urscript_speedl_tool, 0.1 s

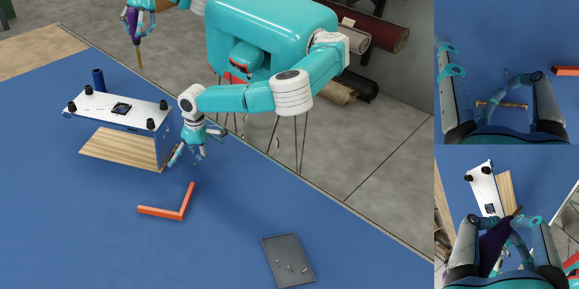R -244 574 1165, -22 91 -35, 95 29 16, 24, tips 0 -22 121, 16 0 118, 0 15 118, -20 0 120. L -61 867 926, 0 100 0, 55 -1 -83, 10, tips 0 12 111, 95 0 110, 0 -12 111, -92 0 112. Base. Camera 910, 0 66 75, 100 -1 0

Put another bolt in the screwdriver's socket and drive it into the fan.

speedl(in_tool([0.000, 0.000, 0.000, 0.00, 0.00, 0.00]), a=5) # right
rq_move(237) # right
set_thumb([0.000, 0.000, 0.000]) # right
set_index([0.000, 0.000, 0.000]) # right
set_middle([0.000, 0.000, 0.000]) # right
set_ring([0.000, 0.000, 0.000]) # right
speedl(in_tool([0.003, -0.001, 0.007, 0.00, 0.00, 0.00]), a=5) # left
rq_move(235) # left
set_thumb([0.000, 0.000, 0.000]) # left
set_index([0.000, 0.000, 0.000]) # left
set_middle([0.000, 0.000, 0.000]) # left
set_ring([0.000, 0.000, 0.000]) # left
set_base([0.000, 0.000, 0.00])
